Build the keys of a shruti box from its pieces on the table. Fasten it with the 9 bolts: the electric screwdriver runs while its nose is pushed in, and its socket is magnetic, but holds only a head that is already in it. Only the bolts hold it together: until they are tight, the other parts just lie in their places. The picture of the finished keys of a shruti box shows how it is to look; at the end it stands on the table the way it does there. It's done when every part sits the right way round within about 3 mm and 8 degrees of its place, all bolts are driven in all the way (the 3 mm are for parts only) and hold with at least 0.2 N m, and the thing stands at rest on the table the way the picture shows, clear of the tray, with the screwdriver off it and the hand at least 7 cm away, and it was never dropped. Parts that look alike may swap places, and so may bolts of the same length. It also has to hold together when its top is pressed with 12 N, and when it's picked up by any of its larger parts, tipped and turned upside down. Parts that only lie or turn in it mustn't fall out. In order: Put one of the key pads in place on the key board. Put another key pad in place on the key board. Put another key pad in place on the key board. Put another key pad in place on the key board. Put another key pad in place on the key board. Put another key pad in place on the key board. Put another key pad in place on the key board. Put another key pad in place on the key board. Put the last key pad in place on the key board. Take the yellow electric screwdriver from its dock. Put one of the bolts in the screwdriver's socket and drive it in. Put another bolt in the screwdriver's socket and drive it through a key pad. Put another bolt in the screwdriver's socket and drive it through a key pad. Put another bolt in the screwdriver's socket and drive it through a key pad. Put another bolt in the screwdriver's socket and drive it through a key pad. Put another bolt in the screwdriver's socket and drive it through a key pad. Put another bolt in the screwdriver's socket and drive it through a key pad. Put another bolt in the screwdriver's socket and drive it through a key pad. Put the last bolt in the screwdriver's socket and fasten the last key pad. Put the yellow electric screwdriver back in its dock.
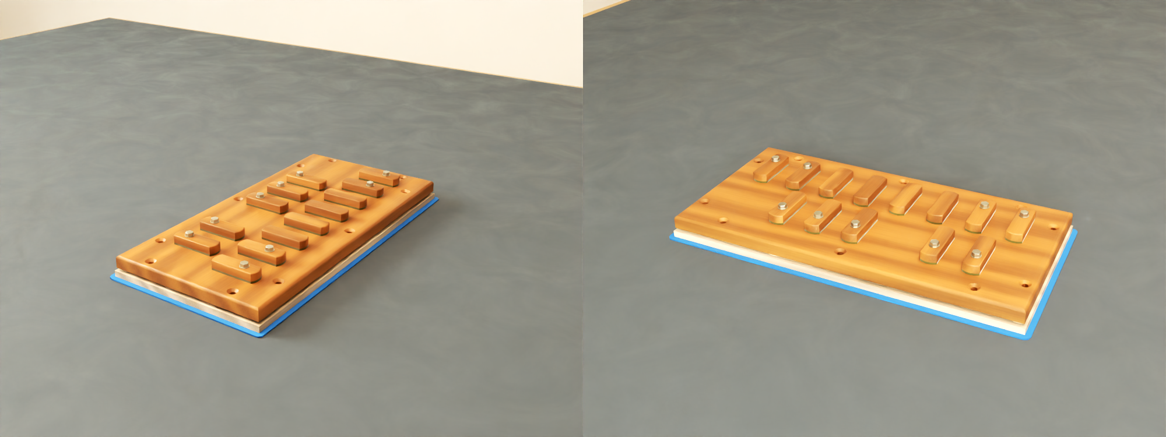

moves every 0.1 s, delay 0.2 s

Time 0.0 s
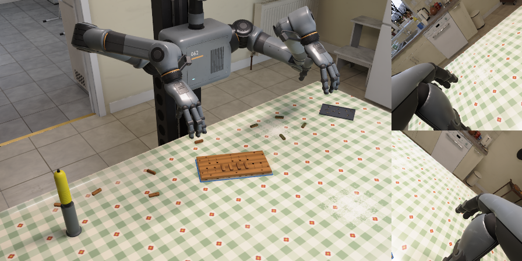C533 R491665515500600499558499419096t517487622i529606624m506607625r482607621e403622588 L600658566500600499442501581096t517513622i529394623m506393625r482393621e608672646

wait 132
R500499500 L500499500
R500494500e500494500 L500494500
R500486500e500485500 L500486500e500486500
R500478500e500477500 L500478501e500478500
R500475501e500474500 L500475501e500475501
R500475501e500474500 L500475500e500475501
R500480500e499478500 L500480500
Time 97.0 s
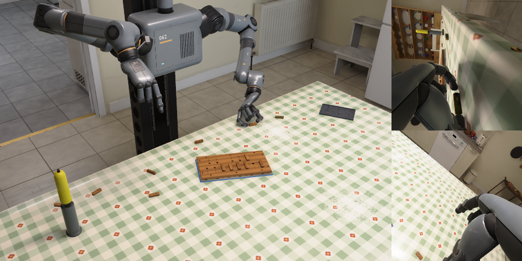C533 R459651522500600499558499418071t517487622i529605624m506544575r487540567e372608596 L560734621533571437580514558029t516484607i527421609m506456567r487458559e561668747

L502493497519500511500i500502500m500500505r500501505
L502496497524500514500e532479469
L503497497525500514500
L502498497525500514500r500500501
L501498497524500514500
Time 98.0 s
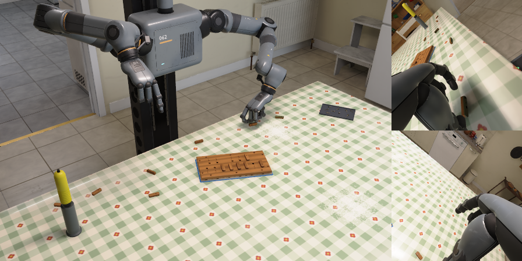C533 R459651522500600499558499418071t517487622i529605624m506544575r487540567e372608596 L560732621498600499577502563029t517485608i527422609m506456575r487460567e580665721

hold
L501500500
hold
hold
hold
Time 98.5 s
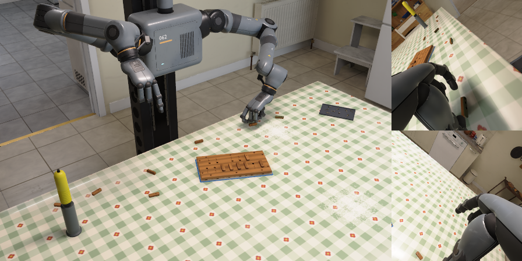C533 R459651522500600499558499418071t517487622i529605624m506544575r487540567e372608596 L560732621498600499577502563029t517485608i527422609m506456575r487460567e580665721

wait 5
Lt500498500i500502500
L501501498500502500500t500495500i499505500
L503503495500504500500t500494500i499506500
L503504492500505500500t500490500i499511500
L503505492500506500500t501498499i500503499
L502507494500505500500t501492498i500508497m500500498r500500498
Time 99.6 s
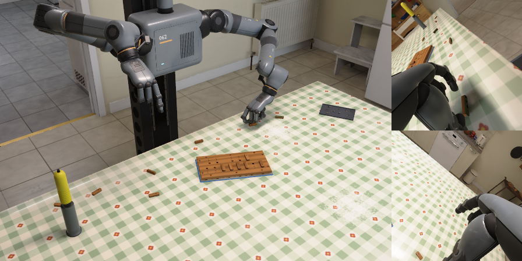C533 R459651522500600499558499418071t517487622i529605624m506544575r487540567e372608596 L561733619498600499580502561022t517480608i526427609m506456575r487460567e581667718

L501509497t502486495i499513493m500500497r500500497
L500508499t502481493i499518491
L500505501t502483494i499514493m500500497r500500497
L499502502t501489497i499509498m500500497r500500497
L499501504t500495499i499504502m500500497
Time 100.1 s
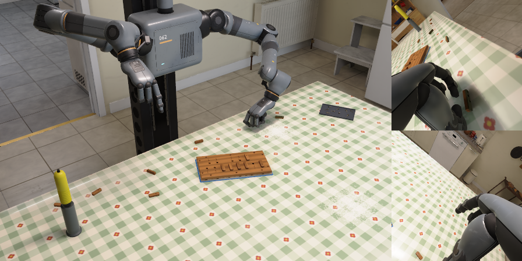C533 R459651522500600499558499418071t517487622i529605624m506544575r487540567e372608596 L561736617498600500583502556000t519462602i525445602m506456572r487460564e580670715

L498499504t500499500i500502502m500500499r500500499
L498498505t499505503i500496503m500500503r500500503
L498498505t498514505i501486505m500500505r500500505
L498498505t499509504i501493504m500500505r500500505
L497498505t499509502i501492502
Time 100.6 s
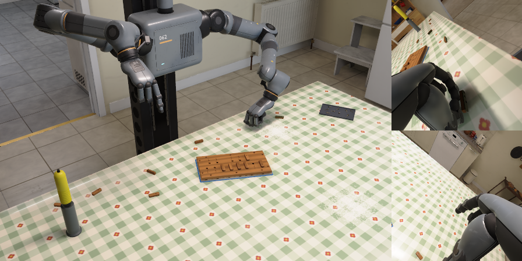C533 R459651522500600499558499418071t517487622i529605624m506544575r487540567e372608596 L561736619498600500583502556000t519461604i525445605m506456571r487460563e580669718

L498498505i500498501
L499497504t500508500i501492500
L499496503500501500500t500503500i500498500
L498495503500503500500t500506500i501494500
L498493504500506500500t500509501i501491500
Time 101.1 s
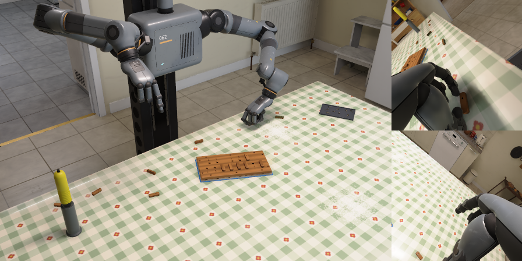C533 R459651522500600499558499418071t517487622i529605624m506544575r487540567e372608596 L560735621498600499583502556013t517474607i526433609m506456574r487460567e580667720

L499494503500505500500t500510501i501490500
hold
Lt500503500i500497500
hold
hold
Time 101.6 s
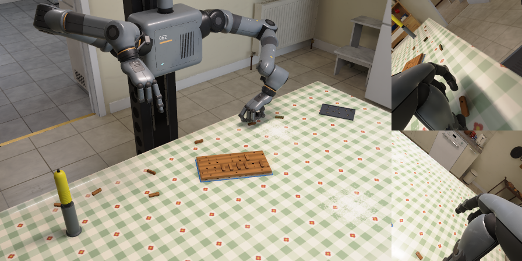C533 R459651522500600499558499418071t517487622i529605624m506544575r487540567e372608596 L559733623498600499586502551029t517485608i527423609m506456574r487460567e580666720

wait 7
L500501500
L500503500
L500504501
L500505501
L500505500
L500505500
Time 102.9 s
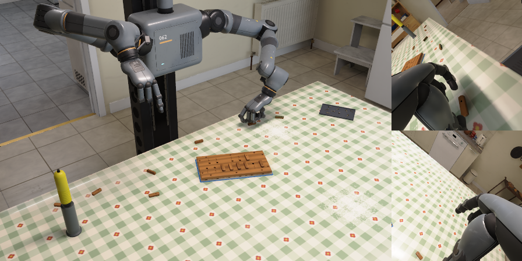C533 R459651522500600499558499418071t517487622i529605624m506544575r487540567e372608596 L559734623498600499586502551029t517485608i527422609m506456574r487460567e580667720

L500505500
L500505500
L500505500
L500505500
L500505500
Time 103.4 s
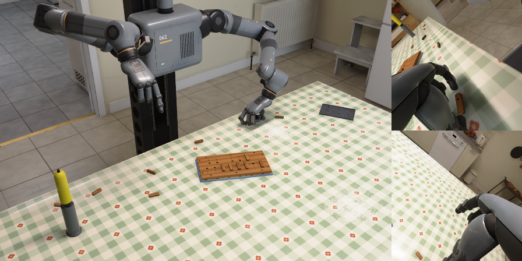C533 R459651522500600499558499418071t517487622i529605624m506544575r487540567e372608596 L559737622498600499586502551029t517485608i527422609m506456574r487460567e580668719

L500505500
L500500500
hold
hold
hold
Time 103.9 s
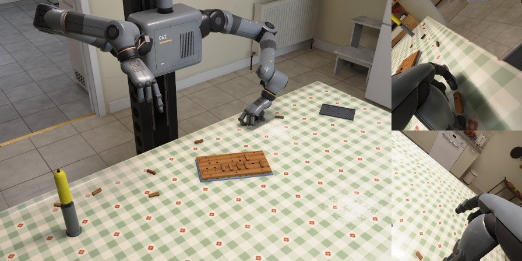C533 R459651522500600499558499418071t517487622i529605624m506544575r487540567e372608596 L559738622498600499586502551029t517485608i527422609m506456574r487460567e580668719

L500500501
hold
Lt500501500
Lt500499500i500501500
Lt500494499i499505499m500500499r500500498
L501501500t500490498i499509497m500500497r500500497
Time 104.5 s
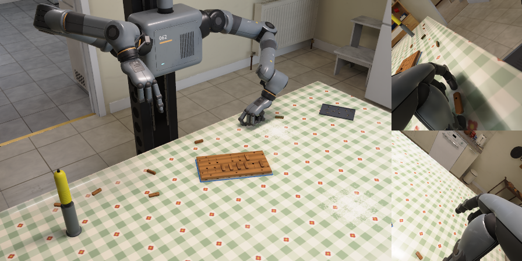C533 R459651522500600499558499418071t517487622i529605624m506544575r487540567e372608596 L559738623498600499586502551029t517485608i527422609m506456574r487460567e580668719

Lt501488498i499511497
Lt501490498i499509498m500500497r500500497
Lt501492499i499507499m500500497r500500497
Lt501491498i499508498m500500497
Lt501491498m500500497r500500497
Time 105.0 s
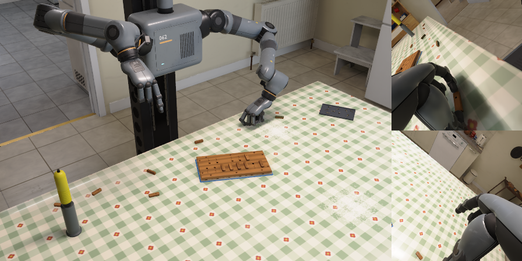C533 R459651522500600499558499418071t517487622i529605624m506544575r487540567e372608596 L559738623498600499586502551018t517477607i526429608m506456571r487460563e580668719

L499500500t501490497i499510497m500500497
L499498499m500500497r500500497
L499495499m500500497
L500491500m500500497r500499498
L500489501
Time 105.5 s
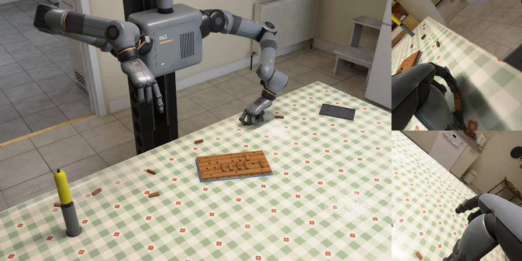C533 R459651522500600499558499418071t517487622i529605624m506544575r487540567e372608596 L559737622498600499586502551017t516477608i526430608m506456566r487460559e580668719

L500489501m500499498
L500491500r500499499
Lt503490497
Lr500499499
L500500500r500499499
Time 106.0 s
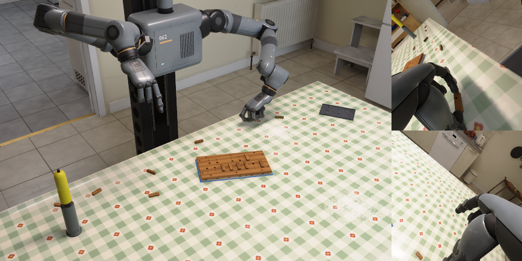C533 R459651522500600499558499418071t517487622i529605624m506544575r487540567e372608596 L559732623499600499586502551018t516477608i526430608m506455563r487458557e580666720

hold
hold
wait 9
L500496499
L500483496
L499472489500497500500
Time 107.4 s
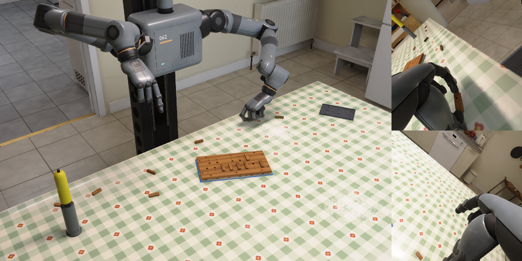C533 R459651522500600499558499418071t517487622i529605624m506544575r487540567e372608596 L559732622498600499586502551018t517477608i526430608m506455563r486457556e581665720

L498467477500491500500
L497470466500485500500
L495481457500478499500
L494492451501473499500
L495497449500471500500
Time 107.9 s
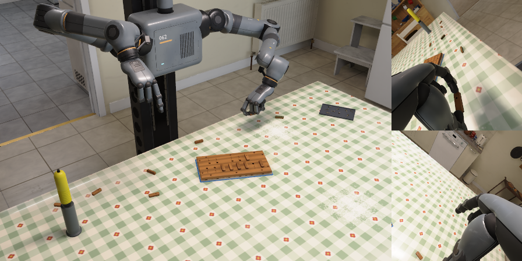C533 R459651522500600499558499418071t517487622i529605624m506544575r487540567e372608596 L558717609499600500573501568018t517477608i526430608m506455563r486457556e583666712

L495498448499470499500
L495499448500470499500
L495499447500470499500
L495499447500470499500
L495500447499470499500
